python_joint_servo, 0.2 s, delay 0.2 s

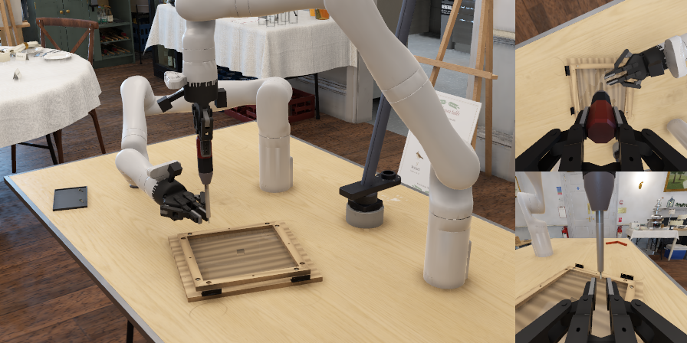R joints -47 94 -66 104 -10 37 119, 460 -83 116, -9 99 -10, 100 8 -2, 14. L joints 41 34 -6 59 5 87 -26, 456 -45 307, 0 2 -100, -34 -94 -2, 32. Camera 1166 1222 821, -52 -77 -37, -83 56 -2
right.servo_j([-0.820, 1.642, -1.148, 1.820, -0.178, 0.650, 2.073])
right.gripper.move(0.014)
left.servo_j([0.709, 0.598, -0.113, 1.035, 0.079, 1.522, -0.458])
left.gripper.move(0.032)

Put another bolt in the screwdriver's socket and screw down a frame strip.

right.servo_j([-0.852, 1.417, -1.015, 1.786, -0.286, 0.777, 1.807])
right.gripper.move(0.015)
left.servo_j([0.606, 0.581, -0.107, 1.131, 0.076, 1.441, -0.358])
left.gripper.move(0.022)
